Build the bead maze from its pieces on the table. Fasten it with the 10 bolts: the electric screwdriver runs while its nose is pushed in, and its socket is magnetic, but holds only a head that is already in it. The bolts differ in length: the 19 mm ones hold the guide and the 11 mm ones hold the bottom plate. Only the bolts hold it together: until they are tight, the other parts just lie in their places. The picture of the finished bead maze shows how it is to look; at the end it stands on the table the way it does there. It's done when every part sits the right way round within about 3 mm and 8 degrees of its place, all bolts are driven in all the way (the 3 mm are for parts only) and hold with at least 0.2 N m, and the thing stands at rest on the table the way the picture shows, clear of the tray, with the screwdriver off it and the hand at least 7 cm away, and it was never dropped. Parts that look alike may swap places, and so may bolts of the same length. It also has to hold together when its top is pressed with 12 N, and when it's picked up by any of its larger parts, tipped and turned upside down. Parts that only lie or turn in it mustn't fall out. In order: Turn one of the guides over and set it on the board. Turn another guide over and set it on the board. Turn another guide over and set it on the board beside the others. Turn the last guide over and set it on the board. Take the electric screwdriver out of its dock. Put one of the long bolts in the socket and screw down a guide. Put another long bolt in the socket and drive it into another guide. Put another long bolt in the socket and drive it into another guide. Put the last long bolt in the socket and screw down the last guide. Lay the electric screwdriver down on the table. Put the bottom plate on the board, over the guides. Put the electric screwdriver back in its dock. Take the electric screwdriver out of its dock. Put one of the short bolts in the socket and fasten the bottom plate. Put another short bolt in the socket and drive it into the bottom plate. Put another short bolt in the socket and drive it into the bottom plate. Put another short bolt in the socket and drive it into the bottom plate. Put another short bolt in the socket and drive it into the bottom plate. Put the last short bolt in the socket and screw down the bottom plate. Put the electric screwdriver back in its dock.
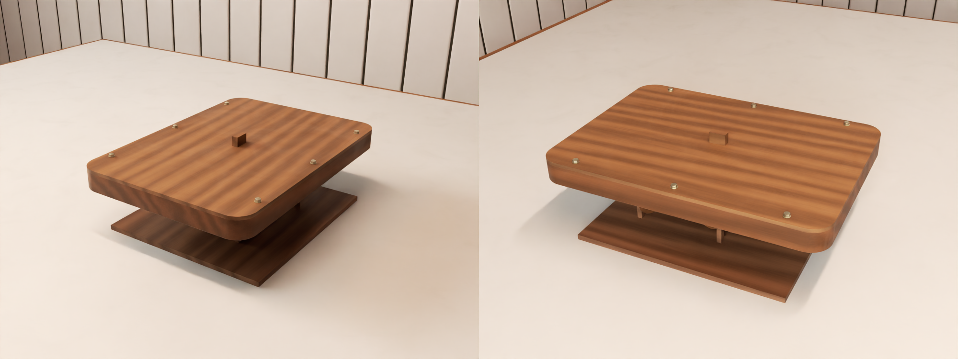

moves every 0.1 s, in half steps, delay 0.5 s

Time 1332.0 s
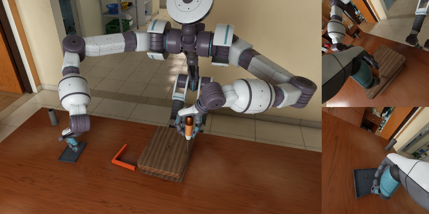C535 R384738501501600499433501574000t524544633i527573635m508554593e384632579 L531693477501599488581492441024t521466652i533422654m509421654e653654498

L500508500500500500500
L500508500
hold
hold
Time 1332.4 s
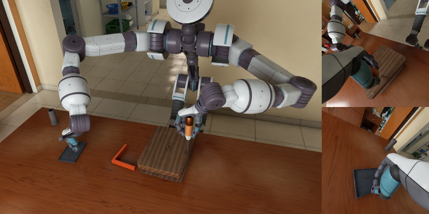C535 R384738501501600499433501574000t524544633i527573635m508554593e384632579 L531693477501599488580492441024t521466652i533422654m509421654e653654498

L500508500
hold
L500508500
hold
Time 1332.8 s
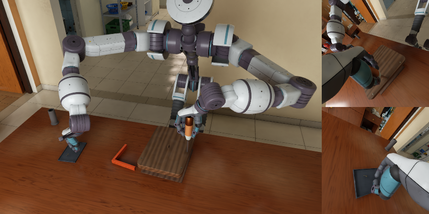C535 R384738501501600499433501574000t524544633i527573635m508554593e384632579 L531693477501599488580492441024t521466652i533422654m509421653e653654498

hold
L500508500t497476493i498513496m500509496
Lt493477493
L501508502500504500500
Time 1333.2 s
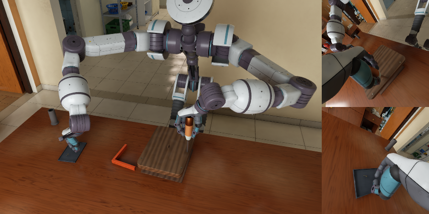C535 R384738501501600499433501574000t524544633i527573635m508554593e384632579 L531693477501599488580492441024t521466652i533422654m509421653e653655498

L500508500
Li498512496
L499508498t501476493
hold
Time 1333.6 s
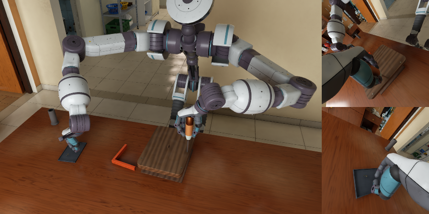C535 R384738501501600499433501574000t524544633i527573635m508554593e384632579 L530694476501599488581492441023t527466653i533420654m508423653e653655498

hold
hold
hold
L500510500
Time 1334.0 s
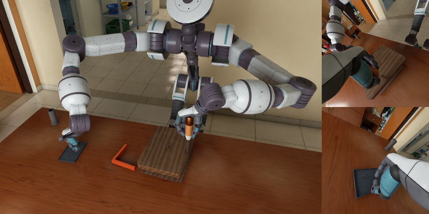C535 R384738501501600499433501574000t524544633i527573635m508554593e384632579 L531694477501599488580492440024t521466653i533421654m508422653e653655498

hold
L499508498
L499508498
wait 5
Lt500476493
Lm501510497
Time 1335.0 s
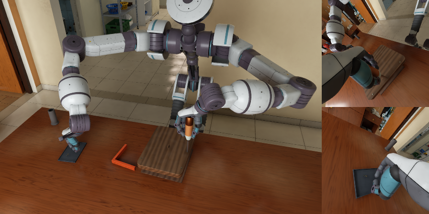C535 R384738501501600499433501574000t524544633i527573635m508554593e384632579 L531694477501599488580492440024t521466653i533421654m508422653e653655498

hold
hold
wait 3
Lt501476492
hold
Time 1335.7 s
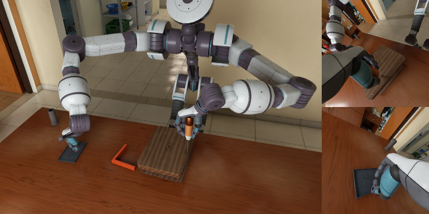C535 R384738501501600499433501574000t524544633i527573635m508554593e384632579 L531694477501599488580492440024t521466653i533421654m509421653e653655498

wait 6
Lt502476493
hold
hold
hold
hold
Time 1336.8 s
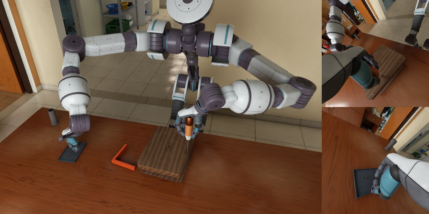C535 R384738501501600499433501574000t524544633i527573635m508554593e384632579 L531694477500599488580492440024t521466652i533422654m509421653e653655498

hold
hold
hold
hold
hold
hold
hold
Lm499510497
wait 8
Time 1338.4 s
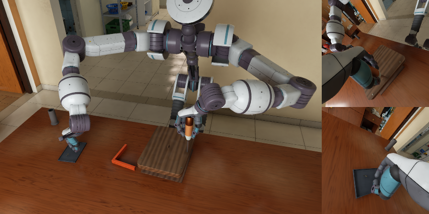C535 R384738501501600499433501574000t524544633i527573635m508554593e384632579 L531694477500599488580492440024t521466652i533422654m509422653e653655498

hold
hold
Lt503475493
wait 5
R498502496
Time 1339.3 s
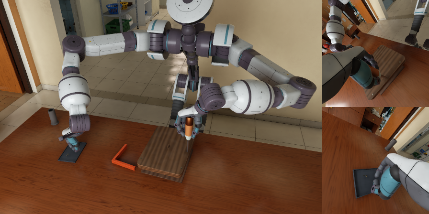C535 R384738501501600499433501574000t524544633i527573635m508554593e384632579 L531694477501599488580492440024t521466652i533422654m509422653e653655498

R493504495 L500506500
R484508490 L499500498
R474512483500502500500 L499492498
R469516477 L499482498t502475492
R470518479 L498466501
R477518484 L493446503m500510496
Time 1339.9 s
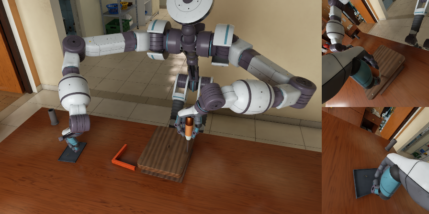C535 R383738501501600499433501574000t524544633i527573635m508554593e384632579 L531694477501599488580492440024t521466653i533422654m509422653e653655498

R486516494 L481436511501502502500
R495514498 L462436518501504502500
R498512501 L442440528501506502500t501476492
R500510500 L426444535499508503500
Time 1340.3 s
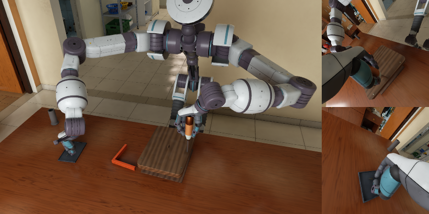C535 R378741497501600500434501575000t524544633i527573635m508554593e385633577 L531692476501599488579492440024t522466653i533421654m509421654e653654498

L418448542500508504500
L413450546502508504500e425476469
L416450551502508504500
L418450555501508502500
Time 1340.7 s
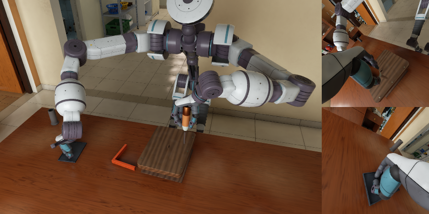C535 R376744496501600500434501575000t524544633i527573635m508554593e386636574 L525680479499599488579493438024t522466653i533421654m509422654e649650495

L421452558501510502500
L422452560500510500500
L423452561498508501500
L425454565498508501500
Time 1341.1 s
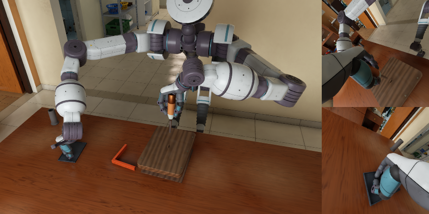C535 R376745496501600500434501575000t524544633i527573635m508554593e386636574 L509669487497599489575495434024t522466652i533421654m509422654e635646489

L426452569500508500500
L428454572499508498500t500476492
L431456573498508496500
L438464570498508496500
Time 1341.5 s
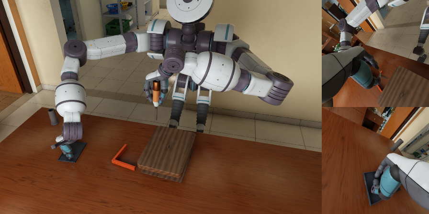C535 R376745496500600500434501575000t524544633i527573635m508554593e386636574 L492660499496599489570495429024t522466652i533421654m509422654e618640484

L451476559499506498500
Ri500501501 L465490543500504500500
R500500500 L483500524500504500500
L495504507500502500500
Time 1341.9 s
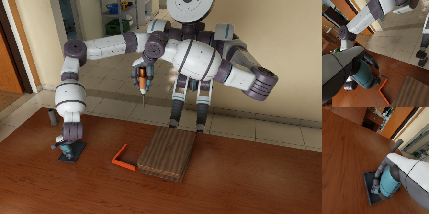C535 R376745496500600500434501575000t524544633i527573635m508554593e386636574 L477650513497599488566493426024t522466652i533421654m509421654e600633482

L500504500
hold
hold
hold
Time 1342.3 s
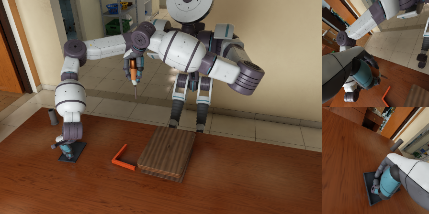C535 R376745496501600500434501575000t524544633i527573635m508554593e386636574 L468647524498599488563491423024t521466652i533421654m509421654e586627482

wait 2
R500502500
hold
Ri499501500
hold
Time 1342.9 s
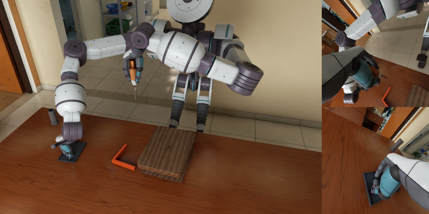C535 R376745496500600500434501575000t524544633i527573635m508554593e386636574 L468648525498599488563491423024t521466652i533421654m509421654e584627482

Rt500501500i500499500
Rt500505500i500496500
hold
Rt500504500i500495500
Rt500504500i500495500
Rt500499500i500499500
Rt500502499i500498499m500500498
Rt501504498i501496498m501499496
Rt501506498i501495498
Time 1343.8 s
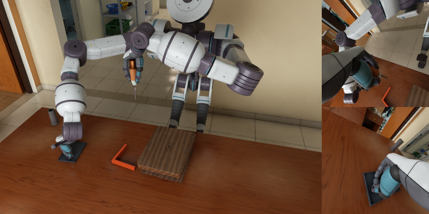C535 R376745496500600500434501575000t524548633i527570635m508554593e386636574 L468648525498599488563491423024t521466652i533421654m509421654e584627482

Rt501505498m500500496
Rm500500496
Rm500500496
Rm500500496
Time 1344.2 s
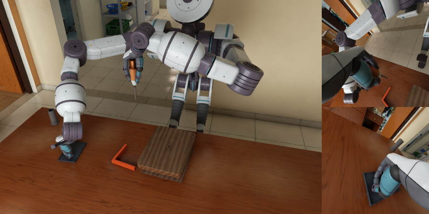C535 R376745496501600499434501575000t524549633i528567635m508554592e386636574 L468648525498599488563491423024t521466652i533421654m509421654e584627482

Rm500500496e484570532
Rm500500496 Le503494501
R494504505500502500500m500500496 Lt501476493
Rt500503498i500498499m500501497
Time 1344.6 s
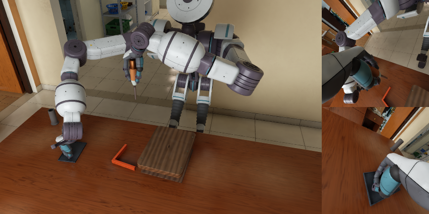C535 R376745496501600499434501575000t524550633i528566635m509554587e386636574 L468648525498599488563491423024t521466652i533421654m509421654e584627482

Rt500502499m500501500
R502500499m500501502
Rm500500503
hold
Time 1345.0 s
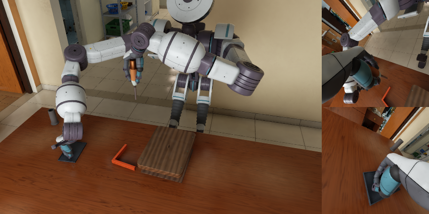C535 R376745495501600500434501575000t524550633i528566635m509554582e385644577 L468647525498599488563491423024t521466652i533421654m509421654e585627482

Rm500500502
hold
hold
hold
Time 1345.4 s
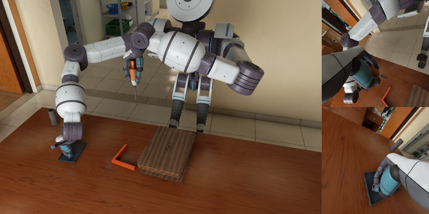C535 R376745496501600500434501575000t524550633i528566635m509555581e385644578 L468648525498599488563492423024t521466653i533421654m509421654e585626482

hold
hold
hold
hold
hold
hold
hold
hold
Rt501503499
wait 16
Ri500498499
hold
hold
hold
hold
hold
hold
hold
hold
hold
hold
Li498511497
hold
R500498500
R500496500
R500486500m500500499
R500472500m500500498
R503456501501502497500
R509446505502504495500i500499499
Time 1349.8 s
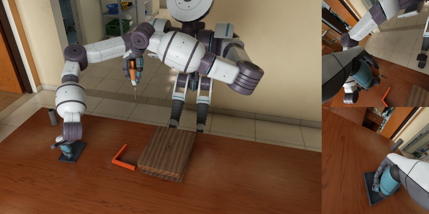C535 R376745496501600499434501575000t524550633i528566635m509555584e385644578 L468648525498599488563491423024t521466653i533421654m509421654e585626482

R520442506502508490500
R536444510504512480500t501502499
R550452512507518472500
R560458513509522467500
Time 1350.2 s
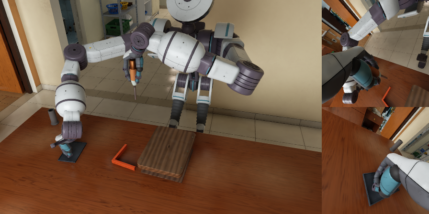C535 R376742495501600499434501575000t524550633i528566635m509555583e384642578 L468648525498599488563491423024t521466653i533421654m509421654e585626482

R565460515511522464500e500486500
R565464515511522464500m500500501e503476496
R565464515511520464500e502472495
R565466515511520464500e502474495
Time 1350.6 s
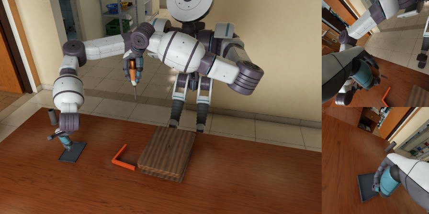C535 R380731497508600500438505578000t524551633i528566635m509555582e383639581 L468648525498599488563492423024t521466653i533421654m509421654e585626482

R564470518514518464500 L501502502
R560462513512518465500 Lt500476492
R560468518514516464500
R560470518514514464500e498508505
